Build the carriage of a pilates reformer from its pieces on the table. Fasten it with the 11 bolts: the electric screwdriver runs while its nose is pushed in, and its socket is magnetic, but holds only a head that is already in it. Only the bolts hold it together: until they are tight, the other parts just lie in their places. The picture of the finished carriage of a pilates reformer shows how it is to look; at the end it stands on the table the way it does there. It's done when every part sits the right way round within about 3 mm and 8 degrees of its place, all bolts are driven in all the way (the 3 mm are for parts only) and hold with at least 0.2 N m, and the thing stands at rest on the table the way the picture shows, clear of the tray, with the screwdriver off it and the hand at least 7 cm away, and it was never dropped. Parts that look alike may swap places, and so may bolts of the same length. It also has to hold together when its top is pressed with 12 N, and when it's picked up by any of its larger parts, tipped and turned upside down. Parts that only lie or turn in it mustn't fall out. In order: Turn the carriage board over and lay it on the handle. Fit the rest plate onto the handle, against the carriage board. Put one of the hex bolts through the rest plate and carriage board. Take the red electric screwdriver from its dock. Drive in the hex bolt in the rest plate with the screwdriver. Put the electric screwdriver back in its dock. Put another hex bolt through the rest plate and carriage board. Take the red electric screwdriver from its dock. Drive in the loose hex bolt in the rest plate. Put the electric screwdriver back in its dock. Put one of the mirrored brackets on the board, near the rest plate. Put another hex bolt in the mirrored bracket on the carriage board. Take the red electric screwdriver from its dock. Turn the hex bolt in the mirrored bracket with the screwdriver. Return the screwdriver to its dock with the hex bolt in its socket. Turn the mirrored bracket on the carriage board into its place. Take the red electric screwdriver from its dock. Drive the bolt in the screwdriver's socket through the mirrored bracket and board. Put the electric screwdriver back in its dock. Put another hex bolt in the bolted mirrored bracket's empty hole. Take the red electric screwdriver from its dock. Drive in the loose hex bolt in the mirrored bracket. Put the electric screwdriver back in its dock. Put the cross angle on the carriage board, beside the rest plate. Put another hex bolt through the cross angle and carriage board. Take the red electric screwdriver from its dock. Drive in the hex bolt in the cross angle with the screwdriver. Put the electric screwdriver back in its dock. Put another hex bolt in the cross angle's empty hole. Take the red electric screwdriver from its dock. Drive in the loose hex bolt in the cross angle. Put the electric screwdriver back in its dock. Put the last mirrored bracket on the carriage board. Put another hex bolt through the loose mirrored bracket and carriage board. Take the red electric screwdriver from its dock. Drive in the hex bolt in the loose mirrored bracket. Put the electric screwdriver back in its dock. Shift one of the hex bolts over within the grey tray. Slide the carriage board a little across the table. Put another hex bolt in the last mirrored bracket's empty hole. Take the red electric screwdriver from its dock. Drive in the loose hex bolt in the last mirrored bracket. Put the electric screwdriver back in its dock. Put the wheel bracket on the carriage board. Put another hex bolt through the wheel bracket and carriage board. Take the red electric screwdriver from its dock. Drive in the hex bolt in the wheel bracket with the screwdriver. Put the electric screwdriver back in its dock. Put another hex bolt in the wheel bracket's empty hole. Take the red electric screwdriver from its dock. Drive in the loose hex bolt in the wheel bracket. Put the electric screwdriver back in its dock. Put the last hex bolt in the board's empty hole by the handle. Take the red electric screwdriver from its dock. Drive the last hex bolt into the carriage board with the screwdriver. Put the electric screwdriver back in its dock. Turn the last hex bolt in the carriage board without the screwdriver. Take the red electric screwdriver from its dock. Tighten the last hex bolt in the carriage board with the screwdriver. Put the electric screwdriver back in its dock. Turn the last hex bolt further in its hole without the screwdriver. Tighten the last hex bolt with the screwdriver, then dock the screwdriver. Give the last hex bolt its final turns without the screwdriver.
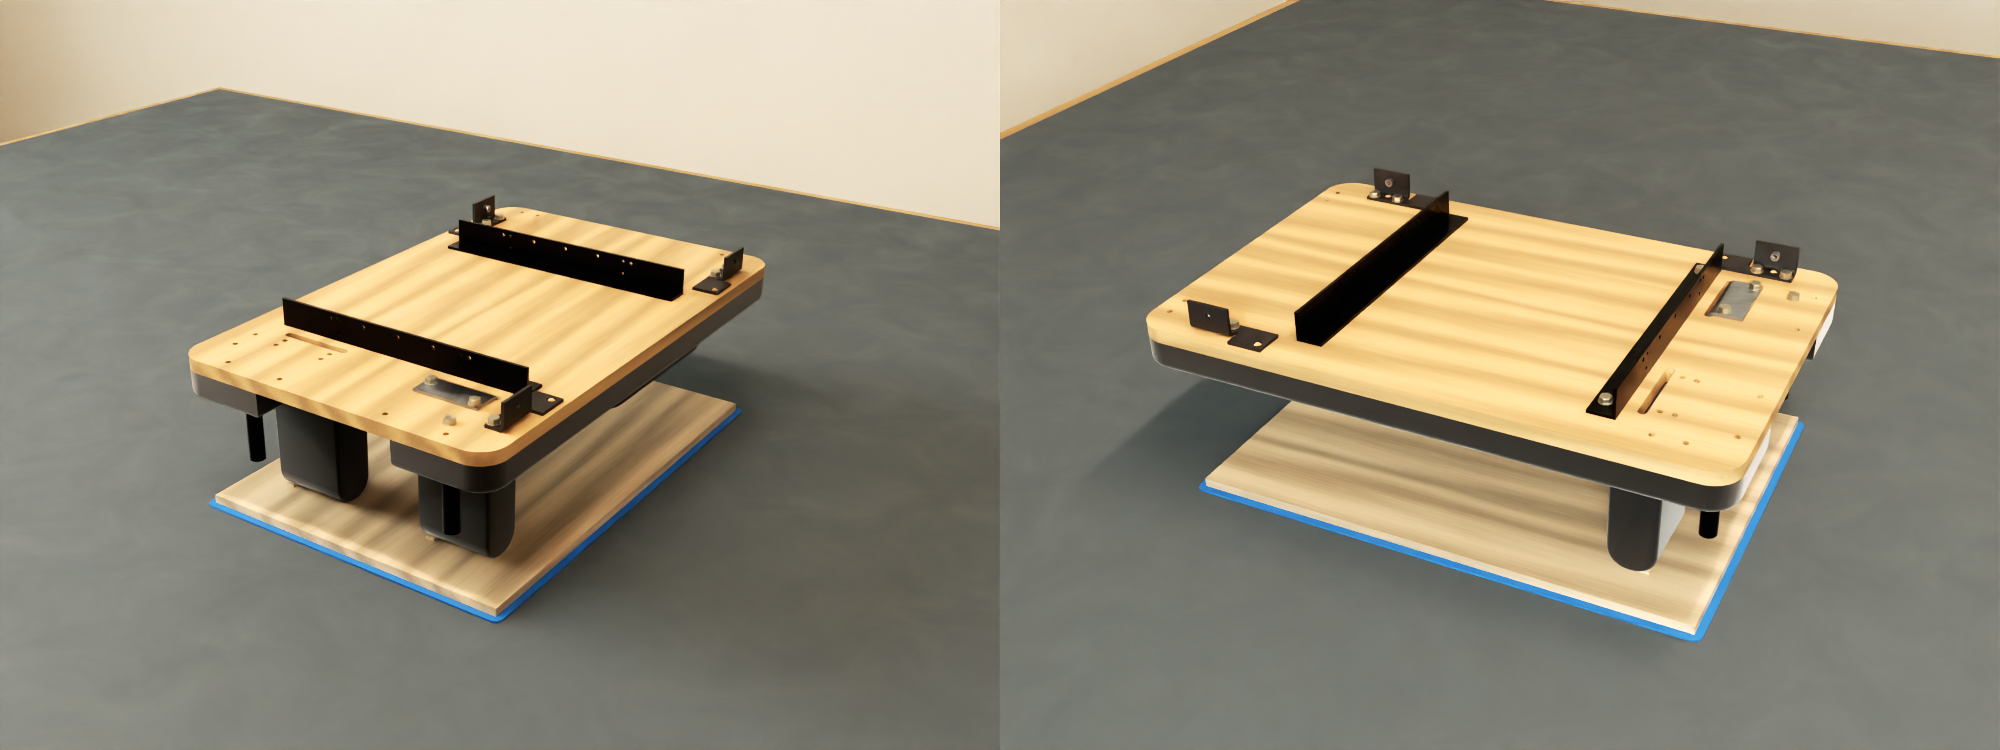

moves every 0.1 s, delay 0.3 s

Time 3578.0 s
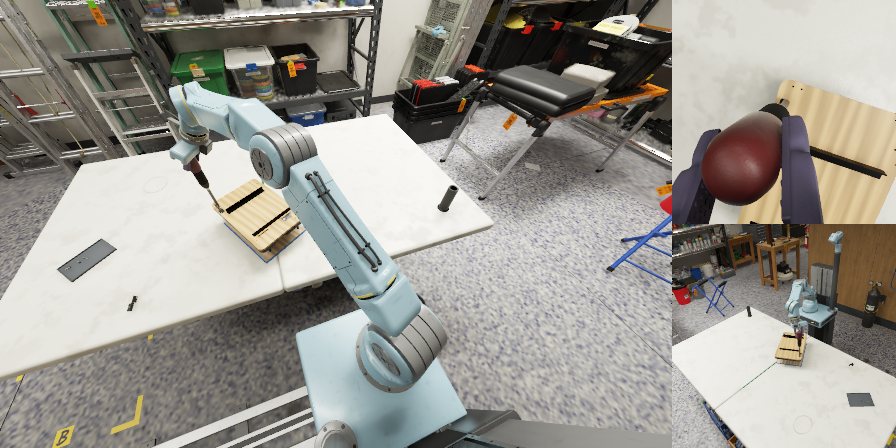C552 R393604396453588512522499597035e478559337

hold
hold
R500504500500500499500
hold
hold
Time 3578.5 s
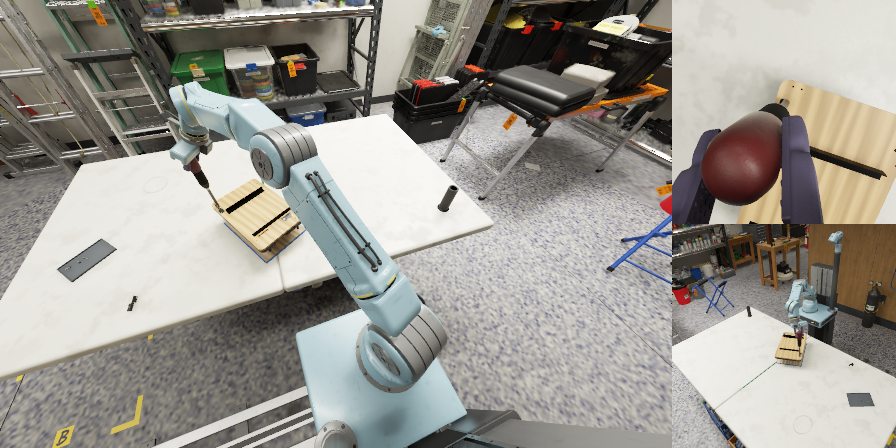C552 R393604396453588512522499598035e478559337

R500503501
R501501501
R501499501
R501499501
R500500500500499499500
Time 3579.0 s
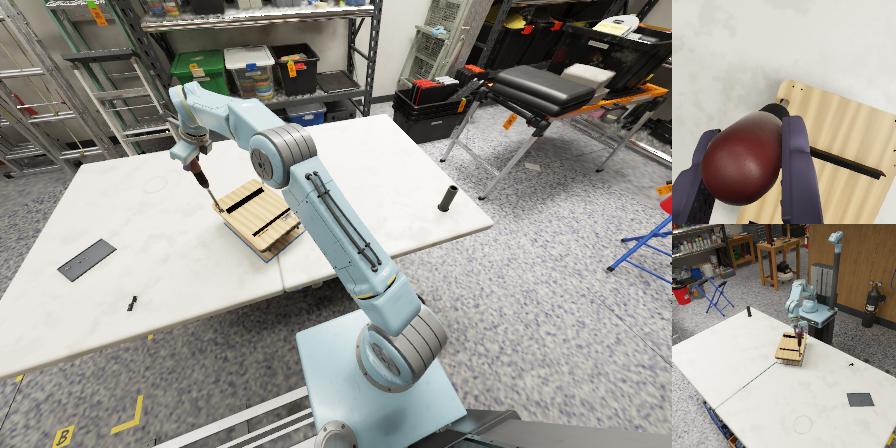C552 R393604396453588511521499598035e478559337

R501498500500498499500
R501498500500497499500
R500497500500497499500
R500497500500497499500
R500497499
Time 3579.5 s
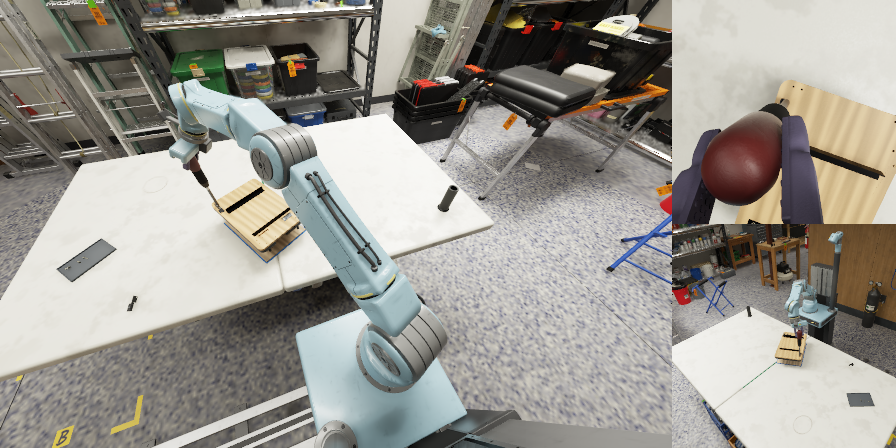C552 R393603396453588511520499598035e478559337

R501496499
hold
R500498500
hold
hold
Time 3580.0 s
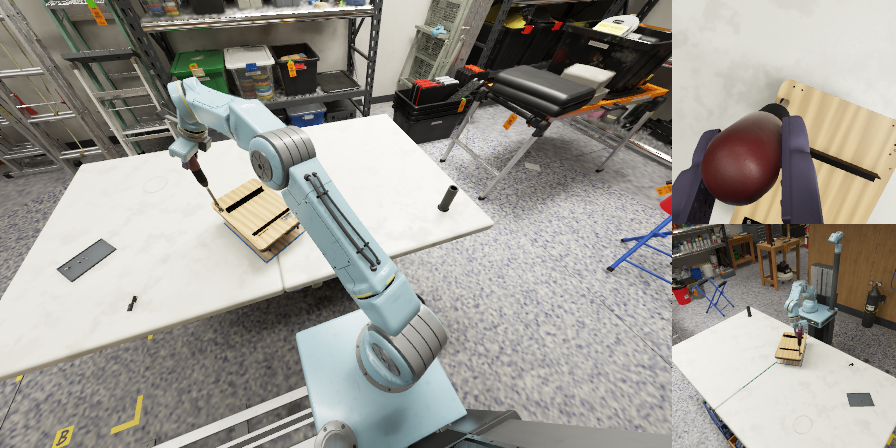C552 R393602396453588509517499599035e478560337

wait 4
R501498500
hold
hold
hold
R501496499
R501492498
R501489498
R501490499
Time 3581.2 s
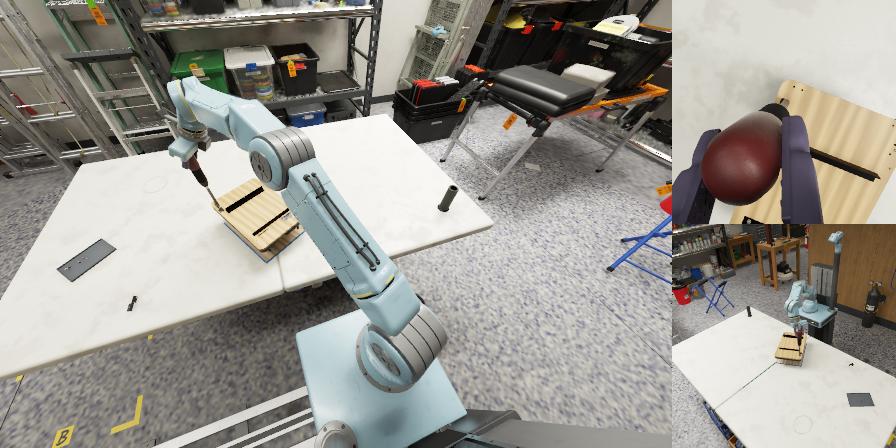C552 R393602396454588509517499599035e477561337

R500495501
hold
hold
hold
hold
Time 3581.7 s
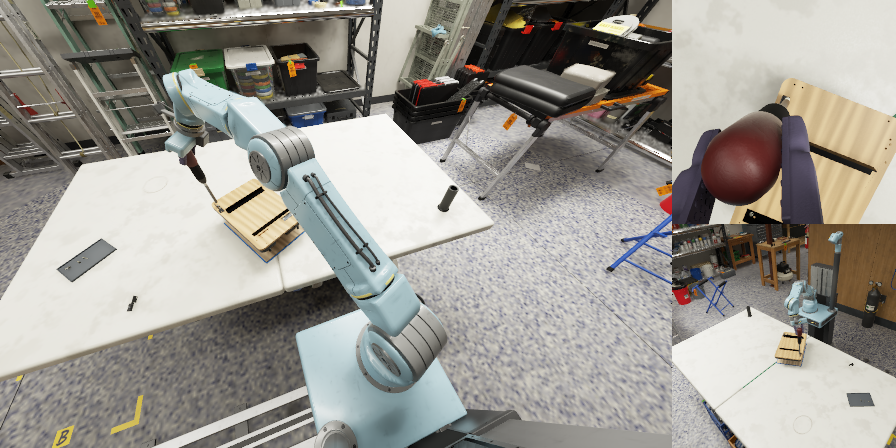C552 R393598396454588509517499599035e477561337

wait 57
R501498500
R501493499
R503486499
R512482500501497499500
R523482501502493497500
R537488501503489496500
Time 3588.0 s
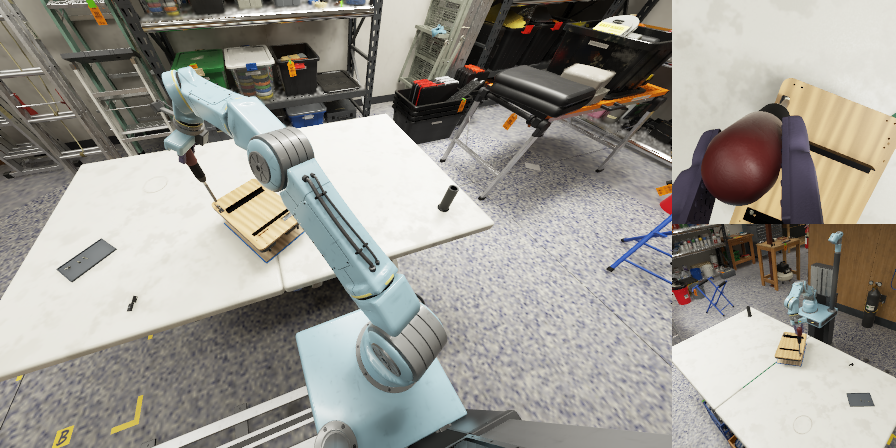C552 R393596395454588509517499599035e477561337

R547495501504486494500
R553498502504484493500
R553498503503483493500
R553499504503483493500e532485500
R552500504503482493500
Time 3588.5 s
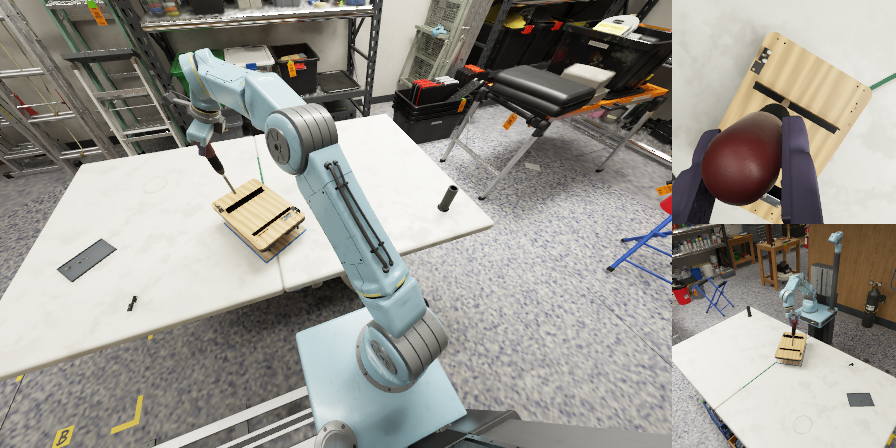C552 R411590396459591506497492600035e488550335

R553500504503482493500
R554499504502482494500
R554500503502482494500
R554501503502482494500
R554501502501482494500
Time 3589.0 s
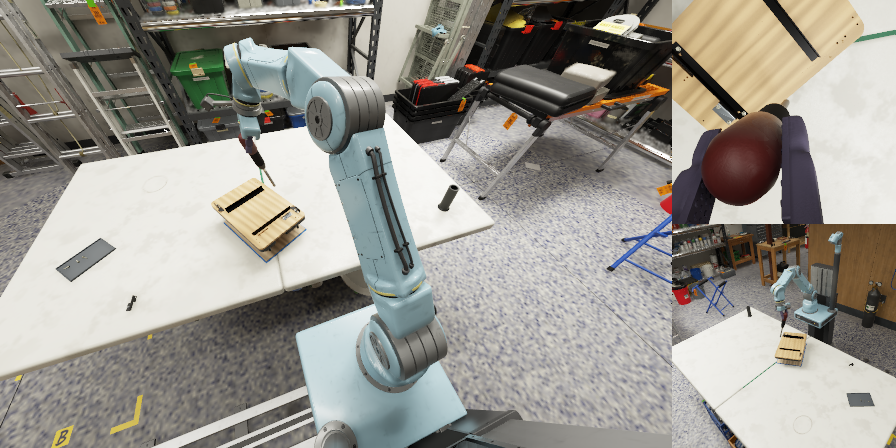C552 R440590398470595501464488592035e505539334

R554500503500482494500
R554500504500482494500
R557501504500481494500e526495499
R557501505500481495500
R556500505499482495500
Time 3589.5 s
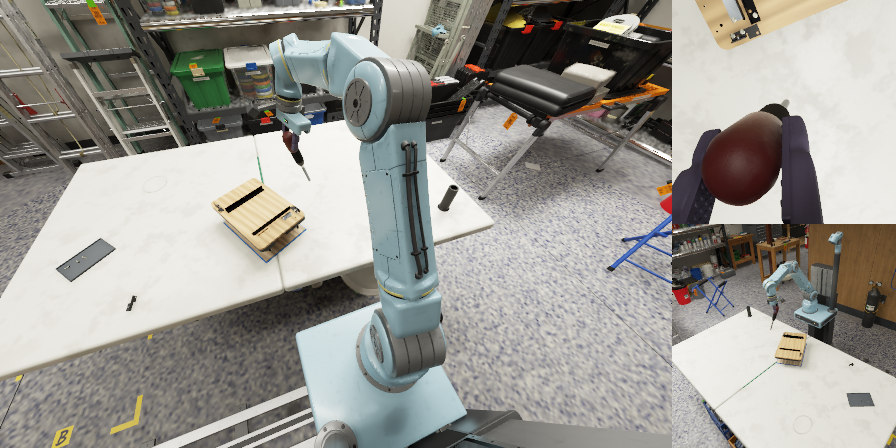C552 R469590399481598495434491574035e519533332

R554498504499482495500
R556496503499481495500
R557496502498481496500
R556497501497481496500
R555498502497482496500
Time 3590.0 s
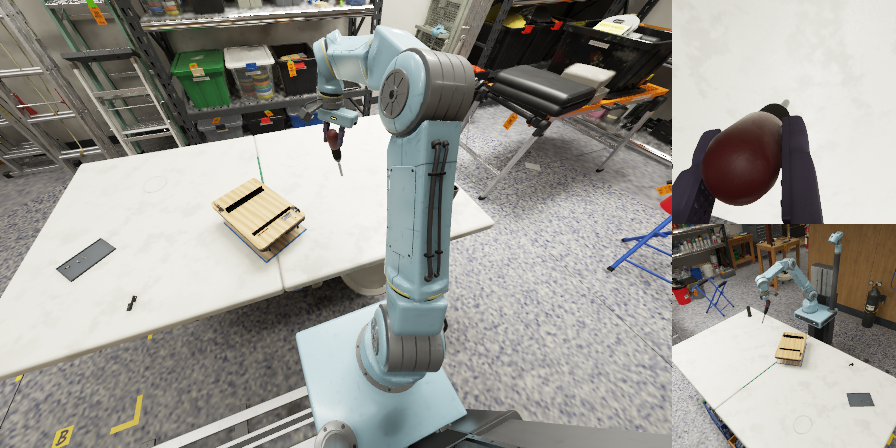C552 R500590400493599490411498546035e532531331

R554498503497482496500
R555499504497481496500
R553500505496482497500e519505505
R553500504496482497500
R555500503495482497500
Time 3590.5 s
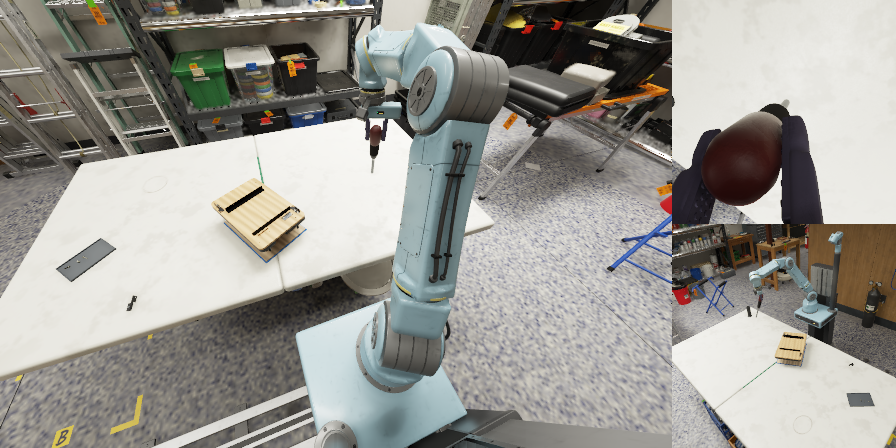C552 R530589401504599483401506512035e541531330

R553499501495482497500
R553499502495482497500
R554500502494482498500
R556500502494482498500
R555500502493482498500
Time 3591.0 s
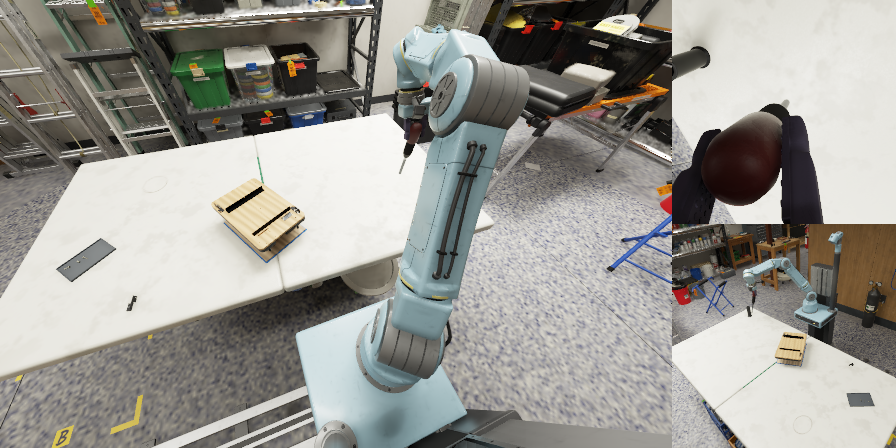C552 R560590402516596478403511477035e551534332

R553498502493482498500e519514509
R553498502493482499500
R553497501493483499500
R549497502492484499500
R541499504493487499500
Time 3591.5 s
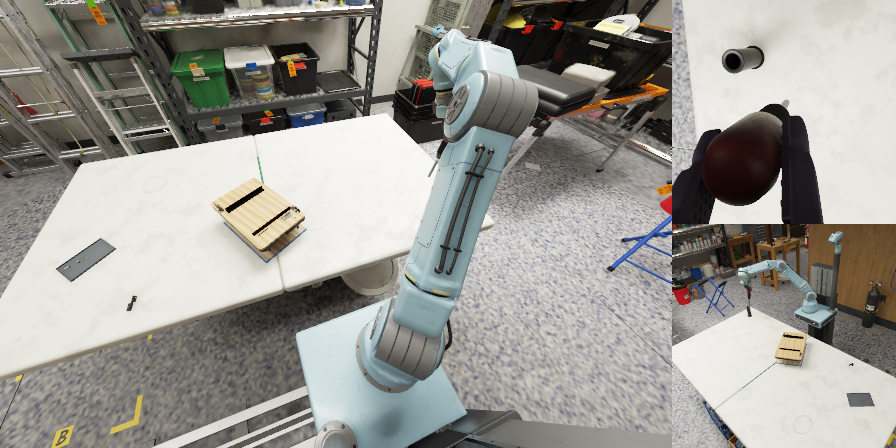C552 R590589403527592473417508445035e561540337

R532502503495490499500
R523504501497493499500
R512506500498496499500
R505507501
R501505501
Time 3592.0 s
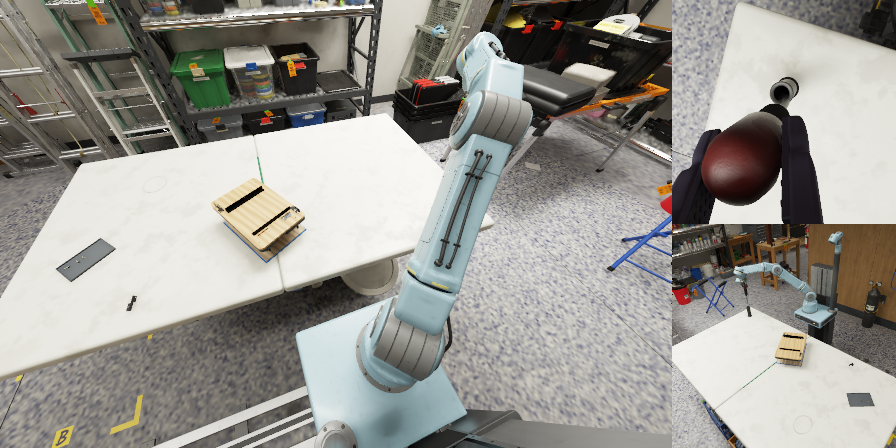C552 R613590404535589469433501426035e568549343

R500503500
R499501500
hold
hold
hold
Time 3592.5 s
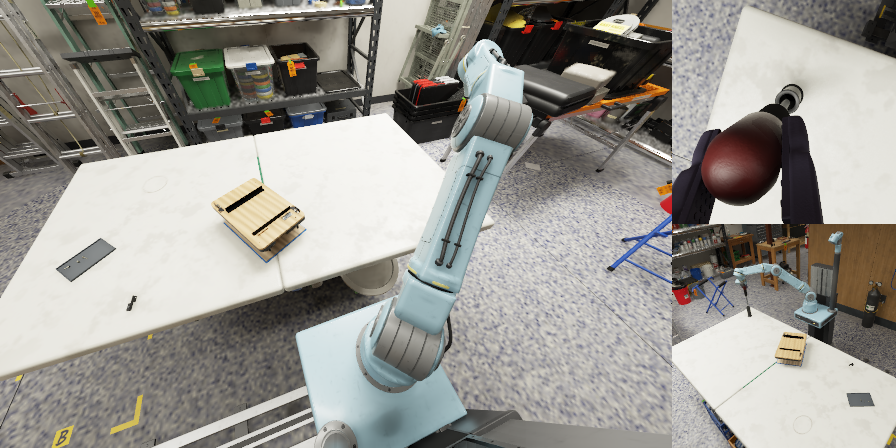C552 R615593405536588469435500424035e570551344

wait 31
R500503500
R501510500
R501520501
R500528502
R499534501e509505500
R499536500
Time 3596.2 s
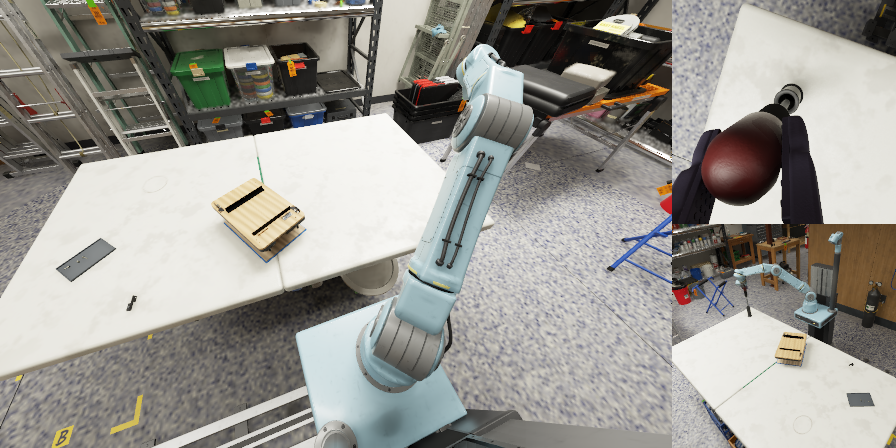C552 R615596405536588469435500424035e570551344

R499535499
R498531499
R499523500
R500515500
R500507500
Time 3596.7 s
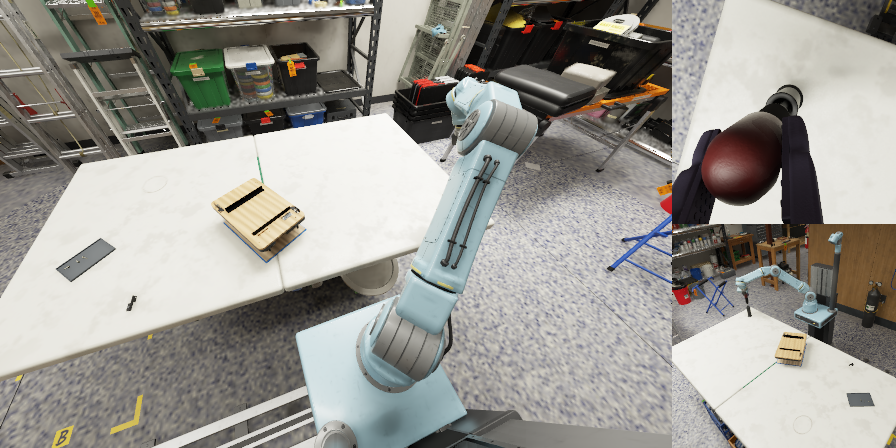C552 R615615405536588469435500424035e574554344

hold
R499499500
hold
hold
hold
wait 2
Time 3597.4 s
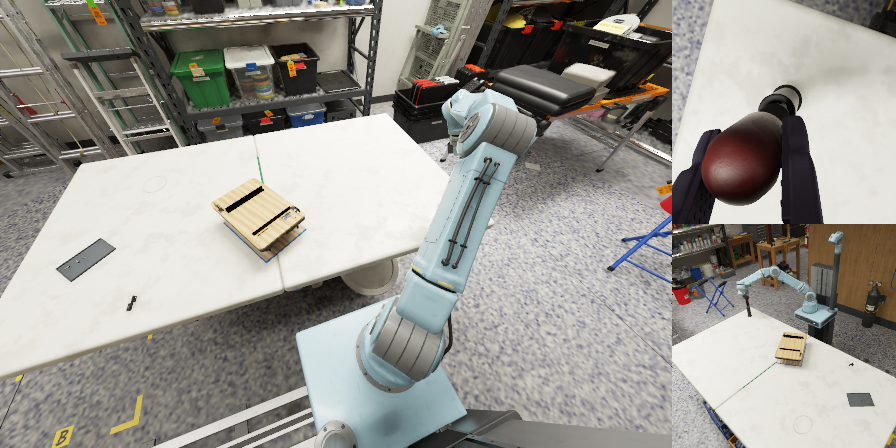C552 R615621405536588469435500424035e576555345

hold
R500501500
R501504499
R501504499
R501503500
R500502501
R500502500
R500501500
R500501500
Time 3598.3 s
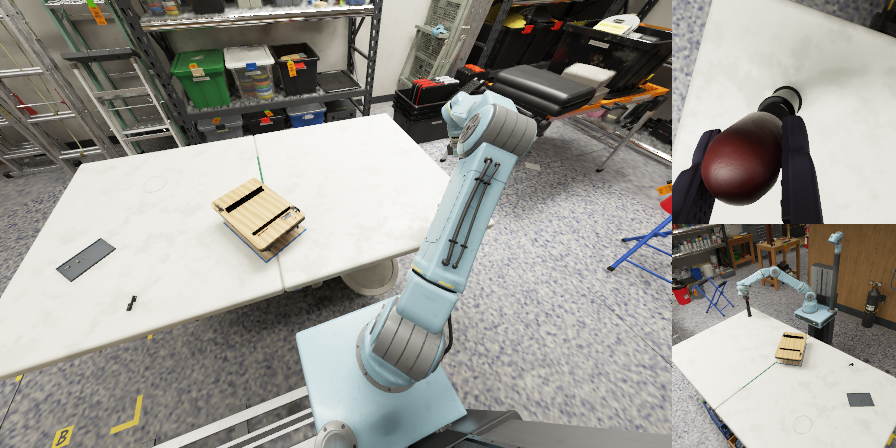C552 R615623405536588469435500424035e576556345

R500501500
R500501500
hold
R500501500
hold
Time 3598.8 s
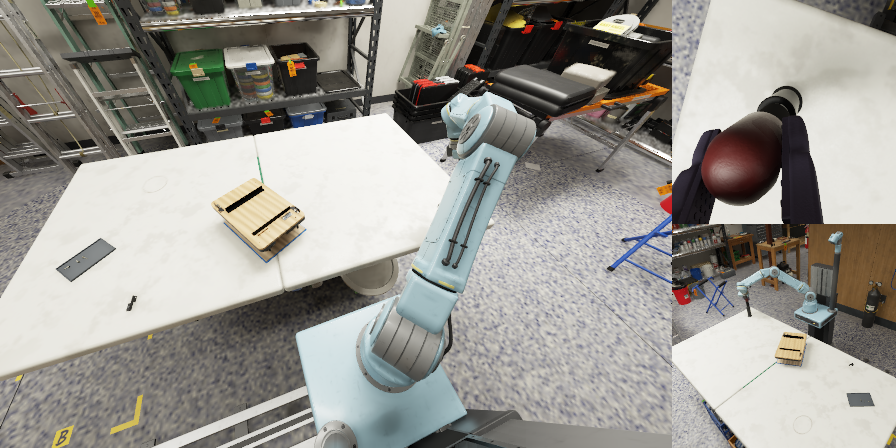C552 R615624405536588469435500424035e576556345

R500501500
R500501500
hold
R500501500
hold
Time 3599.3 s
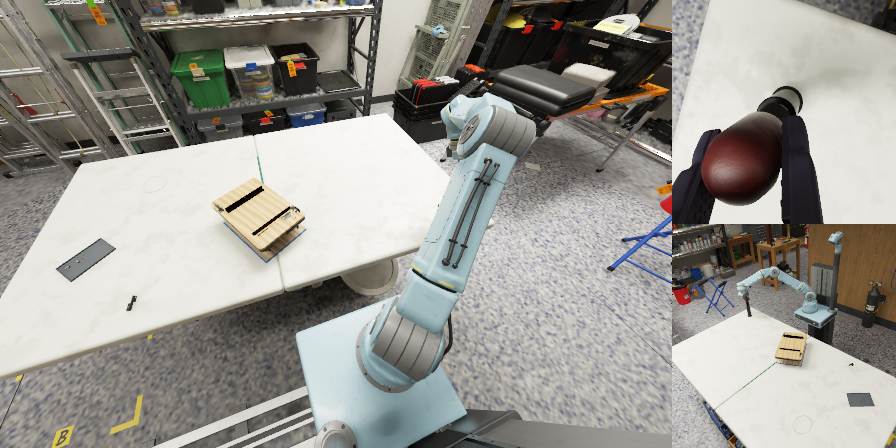C552 R615625405536588469435500424035e576557345

R500499500
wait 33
R500500500500500500514
R499500500500500500511
hold
hold
hold
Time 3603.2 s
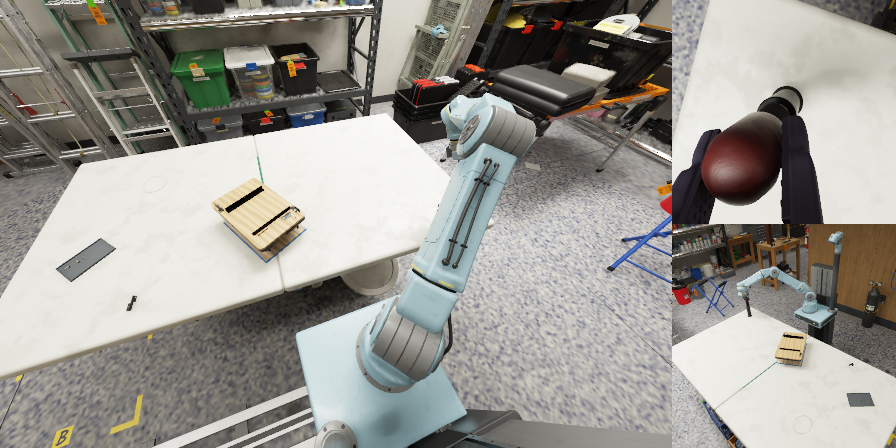C552 R615625405536588469435500424035e576557346

R500500499
hold
R499498499
R498495499
R498490498
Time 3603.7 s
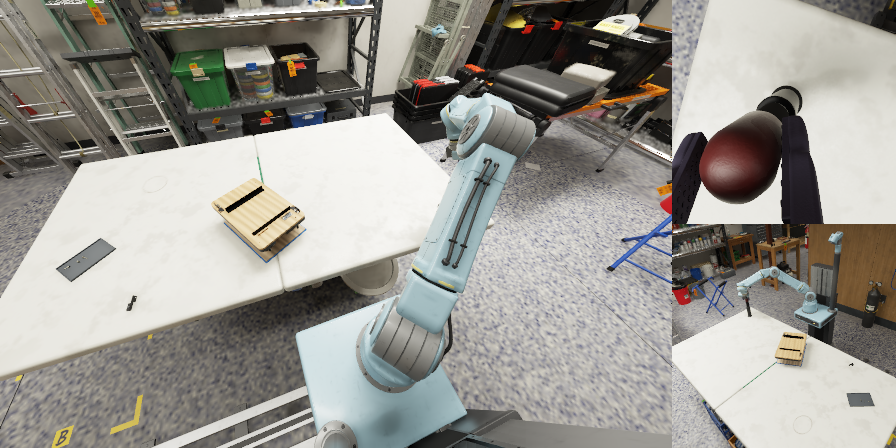C552 R615625405536588469435500424046e576556345

R499484498
R500479500
R500476501
R500475500
R500475499
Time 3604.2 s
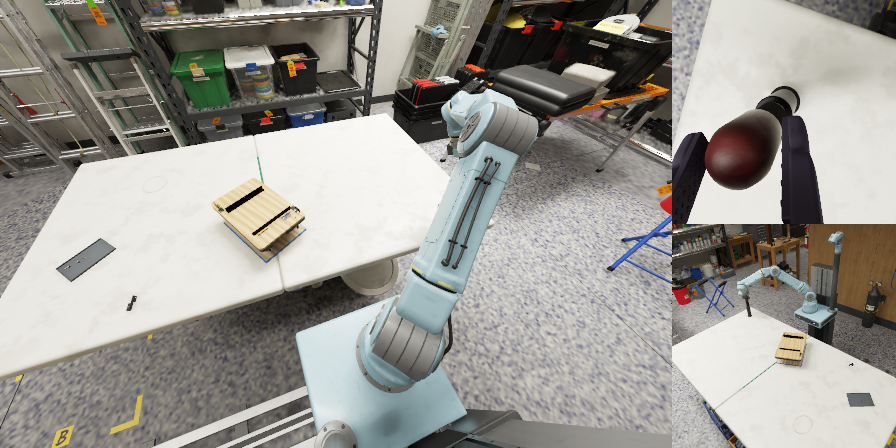C552 R614621404536588469435500424046e575554344

R499479499
R494483498499498501477
R484487494499495502500
R472492490498493504500
R461500487498491505500e490479483
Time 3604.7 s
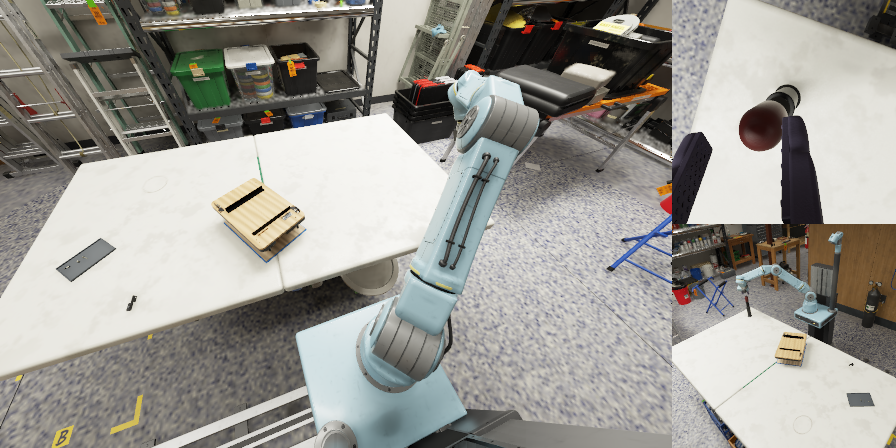C552 R614608404536588469435500424046e572551343

R454505486497489506500
R450505484497488506500
R448504484497487506500
R450504483498488506500
R451505482498488507500e489485484
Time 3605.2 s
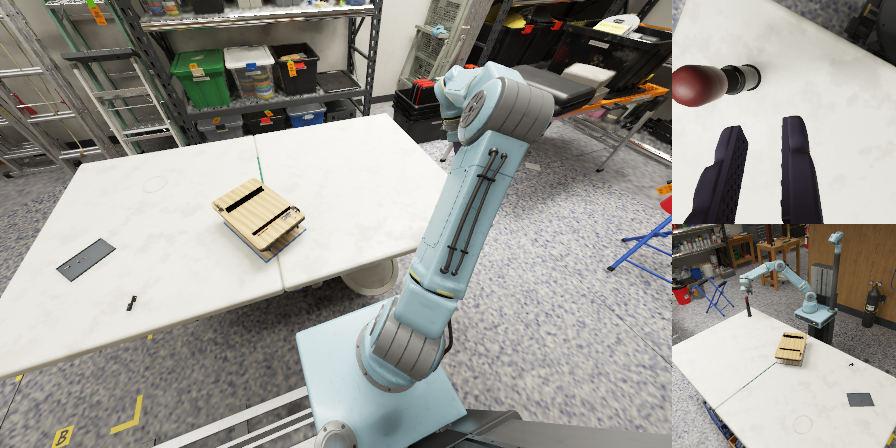C552 R597605399534590471447493416023e567541335

R452504484497487506500
R451503485497487506500
R448503485498487506500
R450504483498488506500e489492490
R449505482498488506500
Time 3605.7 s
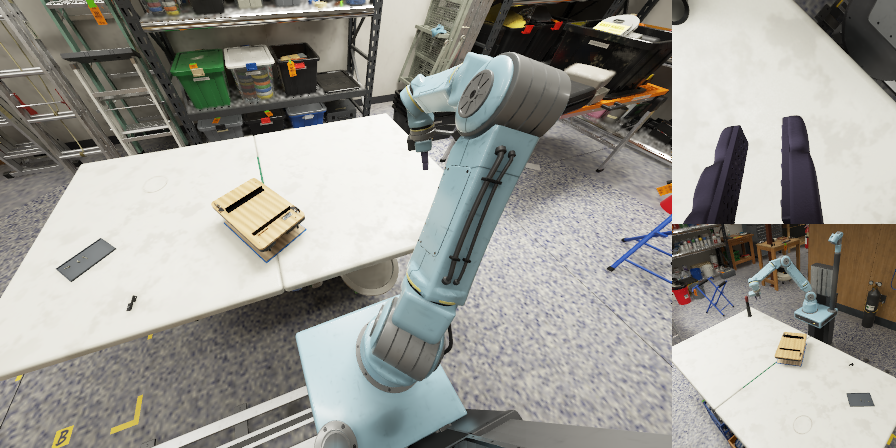C552 R570608390530592475470484406023e558532327

R449505481498487506500
R450504480498487506500
R449503479498487506500
R450503481498488505500
R449505482499487505500e489499501
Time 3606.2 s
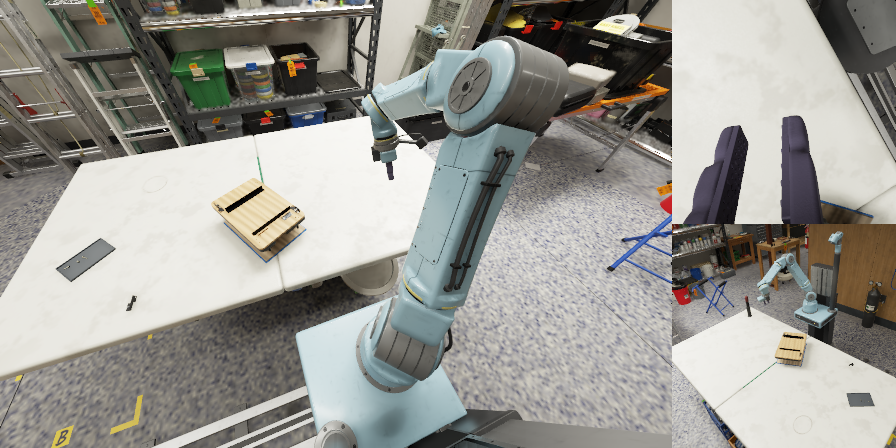C552 R542610380526594478496478402023e551527322

R451507483499487505500
R451507482498487505500
R450506483498487505500
R451504484499487505500
R450503484499487505500
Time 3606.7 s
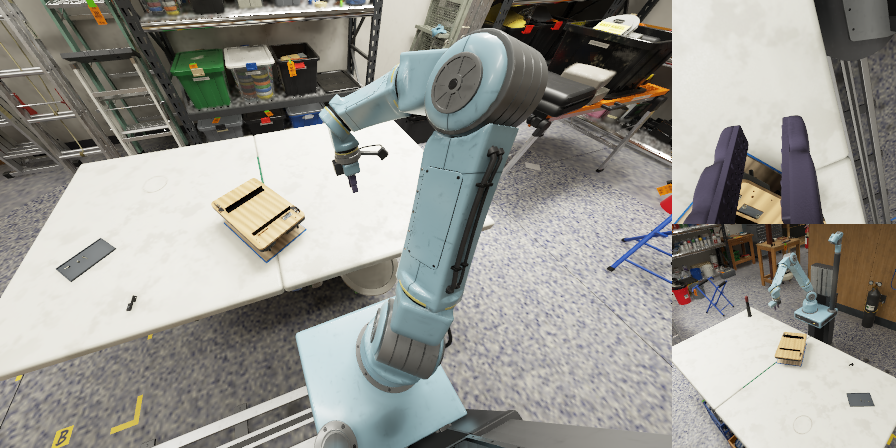C552 R514613370522596482523476406023e544526321

R448504483499487505500
R448505483500487505500e482509514
R448505482500486505500
R448505481499486505500
R448504481500487504500
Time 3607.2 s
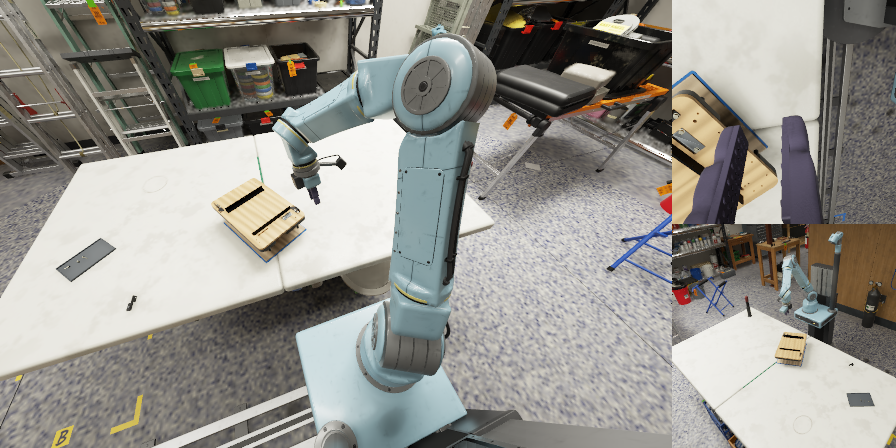C552 R486615361518597484548477415023e534528326

R449504484500487504500
R449505485500486504500
R450504485500486504500
R449503484500486504500
R450505485500487504500e466519508
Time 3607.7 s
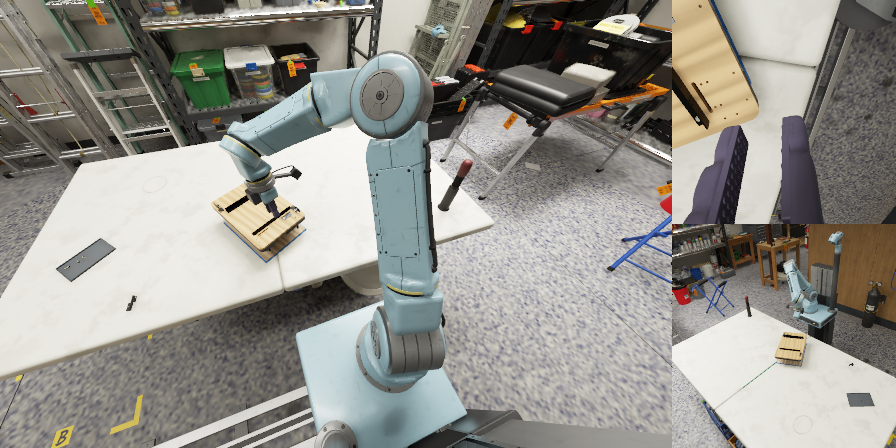C552 R457618352514598488570482431023e520534333

R449506484500487504500
R449504484501486504500
R449503482501486504500
R451504481501487504500
R452505481501487503500
